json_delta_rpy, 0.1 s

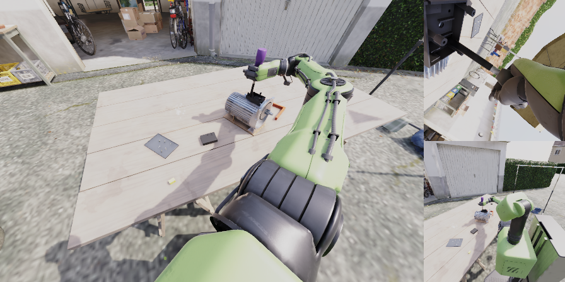R 434 -666 267, 99 -7 -11, 6 99 -9, 0, tips 11 60 118, 20 49 119, 6 44 75, -9 36 66. Base. Head -48 50. Camera 102 -58 559, 43 -48 -77, -74 -67 0

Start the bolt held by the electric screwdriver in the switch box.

{"arm": {"position": {"x": -0.1, "y": 0.2, "z": 0.6}, "rotation": {"roll": 0.0, "pitch": 0.0, "yaw": 0.3}}}
